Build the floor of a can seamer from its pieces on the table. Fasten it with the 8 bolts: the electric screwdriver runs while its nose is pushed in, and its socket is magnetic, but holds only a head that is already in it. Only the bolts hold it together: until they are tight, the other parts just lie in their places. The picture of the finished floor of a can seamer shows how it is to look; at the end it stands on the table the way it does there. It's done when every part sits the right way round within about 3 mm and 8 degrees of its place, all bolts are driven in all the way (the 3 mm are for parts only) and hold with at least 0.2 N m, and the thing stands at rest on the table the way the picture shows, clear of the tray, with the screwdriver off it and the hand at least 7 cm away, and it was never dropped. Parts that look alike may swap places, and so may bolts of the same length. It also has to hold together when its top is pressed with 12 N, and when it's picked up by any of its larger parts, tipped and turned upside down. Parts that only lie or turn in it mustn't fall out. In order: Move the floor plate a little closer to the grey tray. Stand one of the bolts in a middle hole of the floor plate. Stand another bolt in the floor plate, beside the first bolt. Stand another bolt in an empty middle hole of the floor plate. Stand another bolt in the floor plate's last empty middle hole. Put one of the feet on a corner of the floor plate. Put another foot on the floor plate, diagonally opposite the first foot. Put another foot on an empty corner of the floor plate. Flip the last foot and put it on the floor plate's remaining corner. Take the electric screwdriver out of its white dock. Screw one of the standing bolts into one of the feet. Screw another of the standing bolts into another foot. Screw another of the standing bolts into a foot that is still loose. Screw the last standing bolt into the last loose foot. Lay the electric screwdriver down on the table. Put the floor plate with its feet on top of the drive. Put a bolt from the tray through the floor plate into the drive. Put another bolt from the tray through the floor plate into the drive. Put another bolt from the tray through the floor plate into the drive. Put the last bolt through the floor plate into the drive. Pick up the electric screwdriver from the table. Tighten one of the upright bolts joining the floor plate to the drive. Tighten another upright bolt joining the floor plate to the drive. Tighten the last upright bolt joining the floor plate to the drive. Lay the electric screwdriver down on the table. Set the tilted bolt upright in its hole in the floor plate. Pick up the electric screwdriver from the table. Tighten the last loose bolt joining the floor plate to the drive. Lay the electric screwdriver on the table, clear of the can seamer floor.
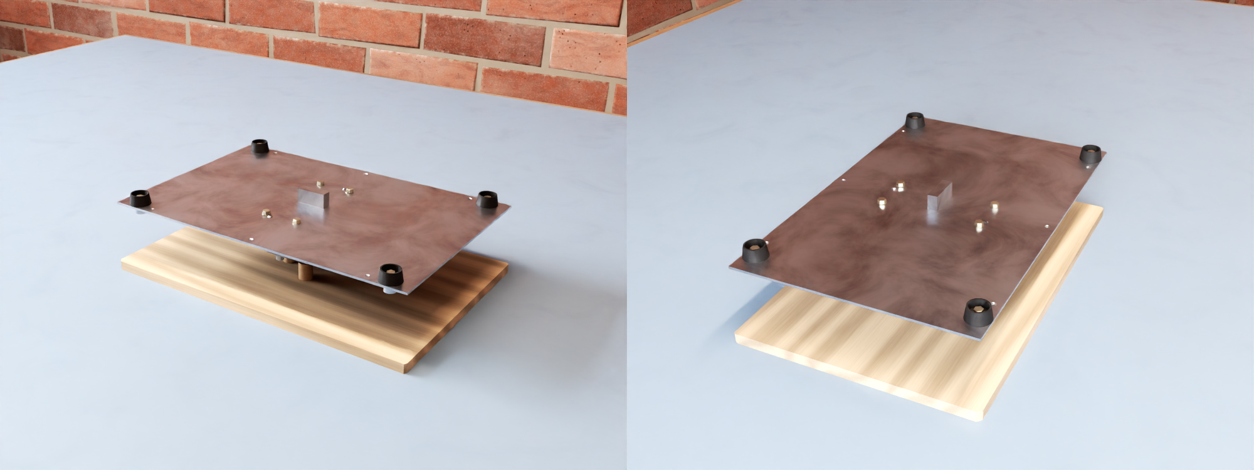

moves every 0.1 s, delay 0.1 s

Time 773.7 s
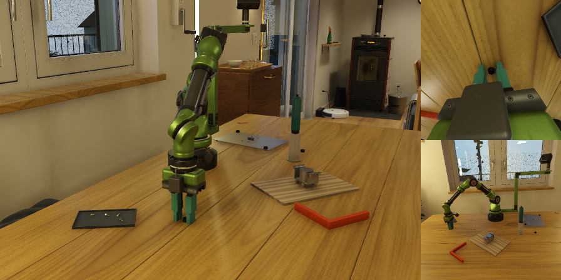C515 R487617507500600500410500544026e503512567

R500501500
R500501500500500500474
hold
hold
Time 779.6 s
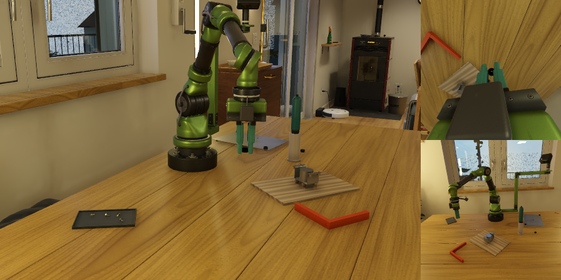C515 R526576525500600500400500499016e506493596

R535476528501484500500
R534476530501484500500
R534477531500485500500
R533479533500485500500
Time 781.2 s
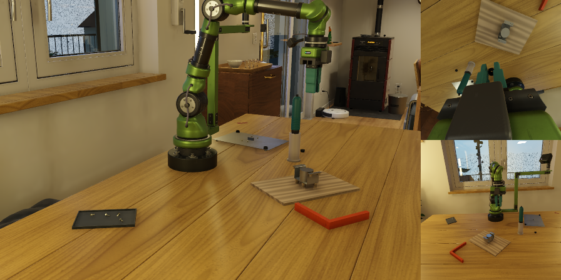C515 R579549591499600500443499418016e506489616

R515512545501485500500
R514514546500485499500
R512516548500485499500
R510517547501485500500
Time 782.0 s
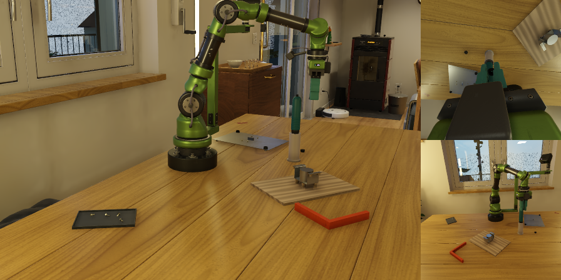C515 R589563633499600500487500401016e514491622

R502524545500485499500
R500526545501485500500
R498527546501484500500
R496527545500484500500
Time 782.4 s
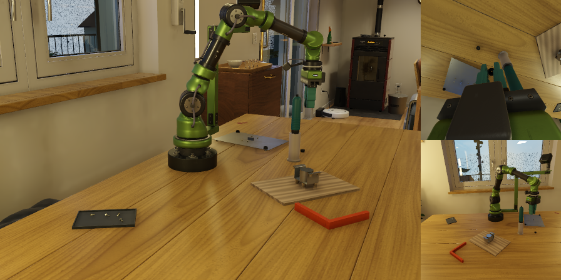C515 R589574653499600500510500401016e520494627

R495528543500485499500
R494529543501485499500
R492530543501485500500
R490530541500486500500
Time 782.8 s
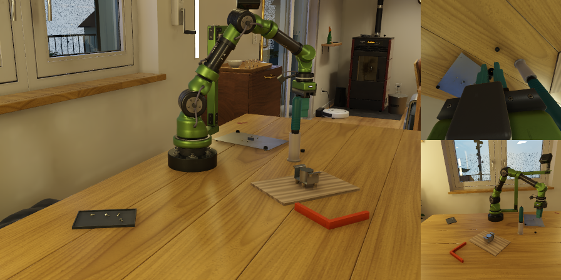C515 R587586672500600499534500406016e527498634

R489531537500487500500
R489530534500489500500
R490527531501492500500
R492524525501496500500
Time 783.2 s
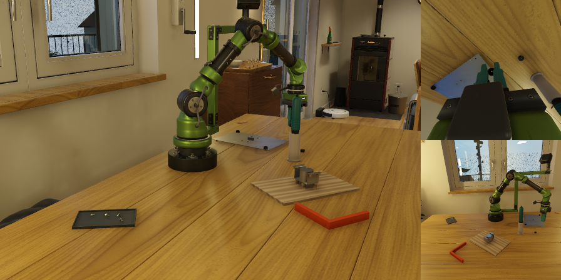C515 R582600689499600499552499414016e534505642

R493522518500498500500
R494519512
R496515508
R498509505
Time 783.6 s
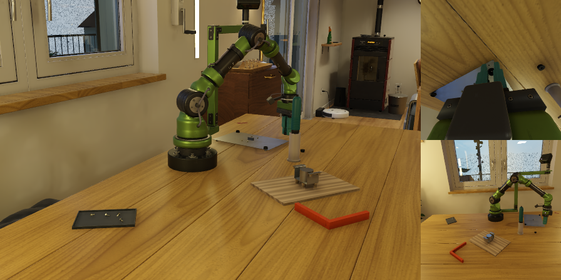C515 R579610698499600499556500417016e537511649

hold
hold
R500500500
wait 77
R500501500
R500503499501499500500
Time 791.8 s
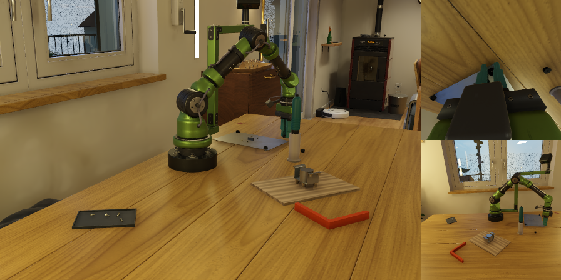C515 R579612699499600499555500417016e537512650

R500505499502499500500
R500505499502500500500
R500504499502500500500
R500503500
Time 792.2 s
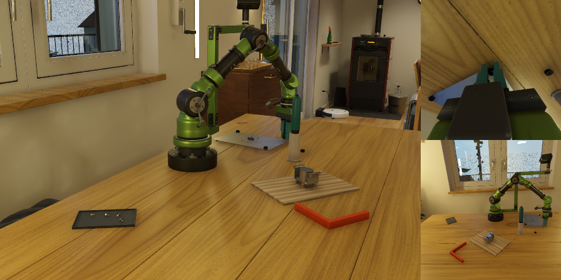C515 R579614699499600501556501417016e538512649

R500503500
hold
R500502500
hold
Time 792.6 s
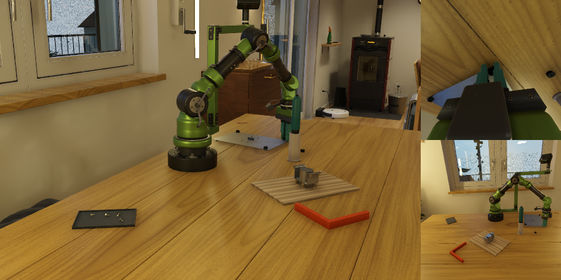C515 R579615699499600503556502417016e539512649

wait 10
R500500500500500500514
R500500500500500500510
hold
hold
hold
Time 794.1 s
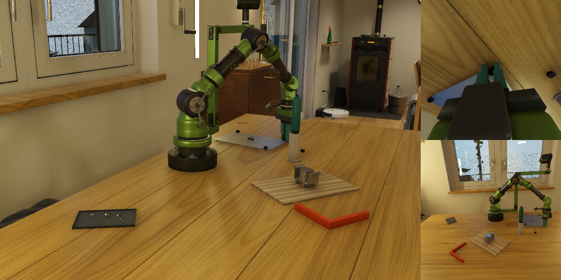C515 R579615699500600503556502417021e539513649

hold
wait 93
R500495499
R500487498
R501480495500502500500
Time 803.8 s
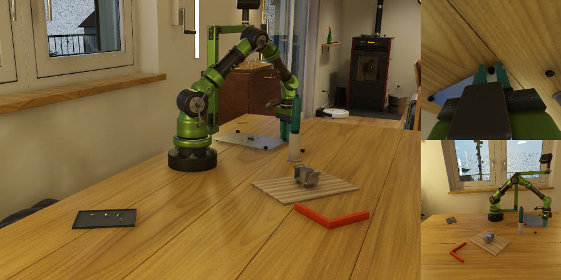C515 R579614699500600503556502417026e538512648

R503475490500504499500
R505471481501506498500
R506468473502508496500
R507473467502510495500
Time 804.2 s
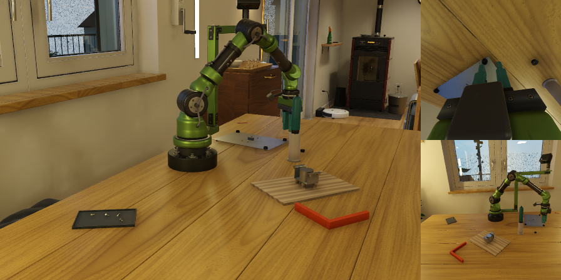C515 R580602692502600504550502414026e534506644

R509481462501511495500
R509494460501510495500
R508507462501510495500
R506517467501509496500
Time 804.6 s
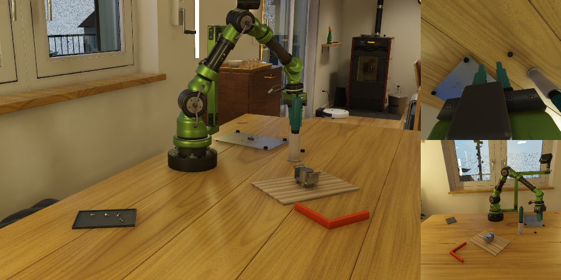C515 R584596676511599505536501407026e525497635

R505521473501508497500
R503520480500506497500
R502518486499504498500
R501515492500502499500
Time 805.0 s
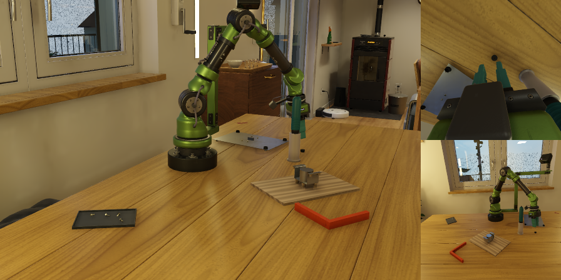C515 R586605665517598505526500403026e526497632

R501513495
R501508497
hold
hold
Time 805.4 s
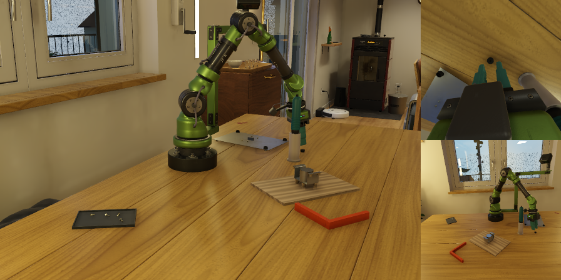C515 R586609663517598505525500403026e528499632

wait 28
R500504500
R500509500
R500511500
R500510500
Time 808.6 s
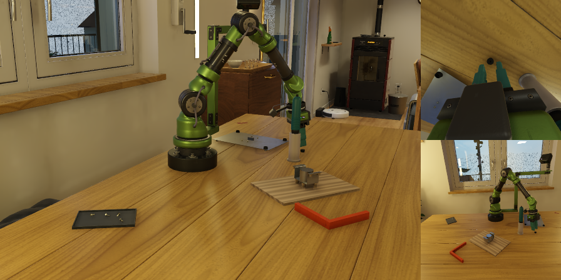C515 R586611663517598505525500403026e529500632

R500509500499501501500
R500507500
R500506500500500500500
R500504500
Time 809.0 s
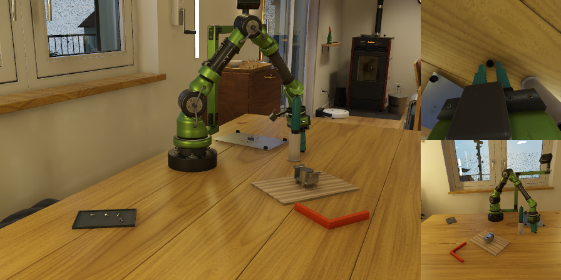C515 R586615663516599503524499403026e532501634

R500503500
hold
R500501500
R500500500500500500474
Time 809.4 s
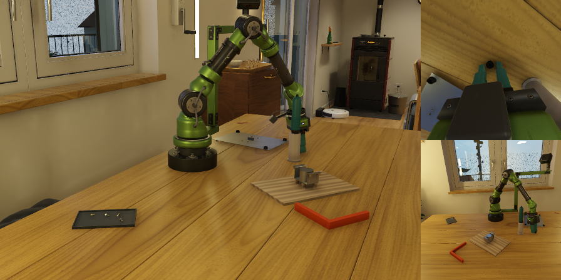C515 R586617663517599504524500403026e532502634

R500500500
hold
hold
hold
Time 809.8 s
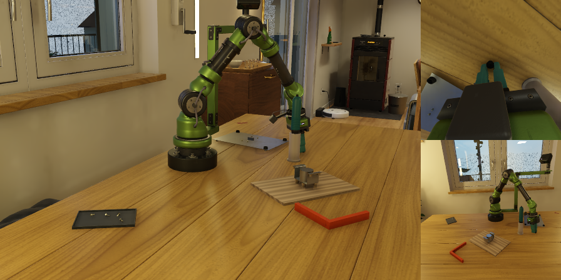C515 R586617663517599504524500403016e532502634

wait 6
Re498500505
hold
hold
hold
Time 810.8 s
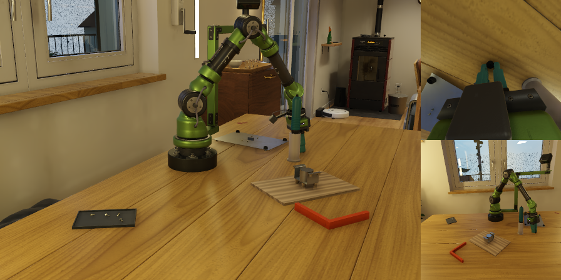C515 R586617663517599504524500403016e532502635

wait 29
R500498500
R501491499
R502484498500502501500
R504481496500506503500
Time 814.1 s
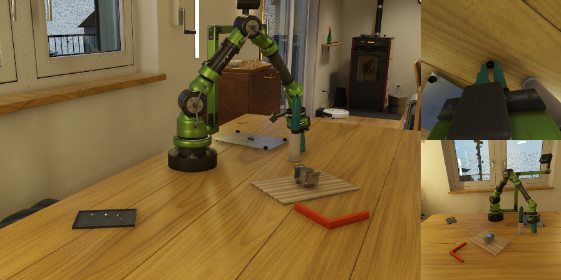C515 R586615663517599504524500403016e531501635

R505482495499510505500
R505484494499514507500
R506487494499516508500
R506489495500516510500
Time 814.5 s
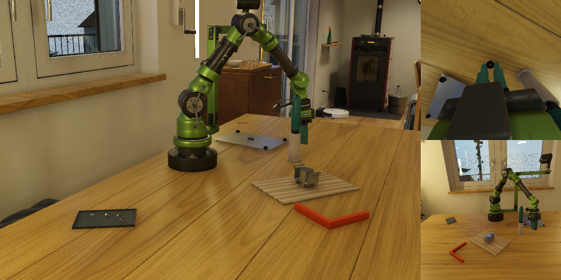C515 R588607661510599501510500400016e529500633

R506489495500515511500
R506489494501514510500
R506489494502515510500
R506489493502515511500
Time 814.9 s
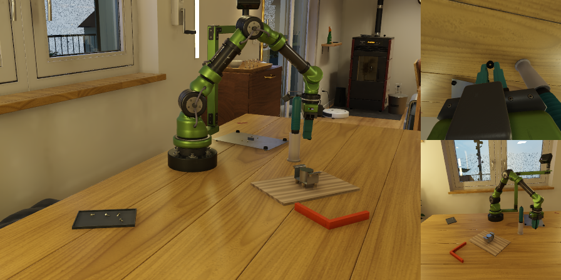C515 R591602658495600501486500401016e533503633

R507489493503515510500
R507490493503515510500
R507491493504515510500
R507491492505515509500
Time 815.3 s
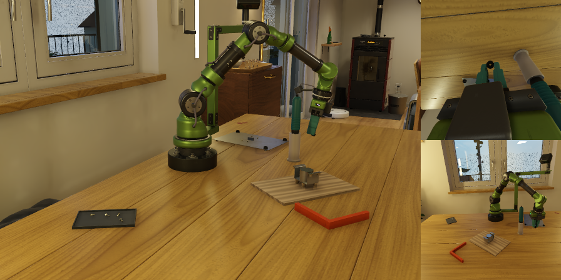C515 R594597655480598508464500407016e539507631

R508491492505515509500
R509492492505515509500
R509494491506515509500
R509495490507515508500
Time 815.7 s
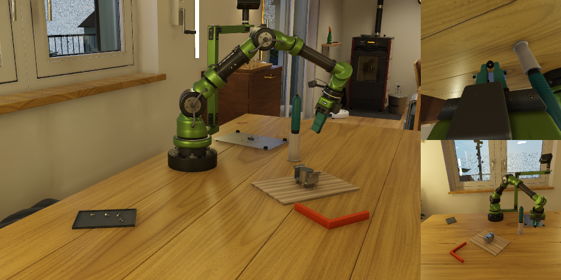C515 R598593652469593521443500418016e544512627

R509495490507515508500
R509497490508515507500
R509500489508515507500
R508502489508515506500
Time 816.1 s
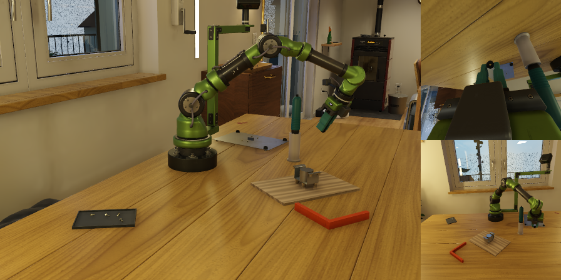C515 R602591648465585539426500433016e548517621

R508503490509515506500
R508504490509515505500
R508505489509515505500
R508507489510515504500
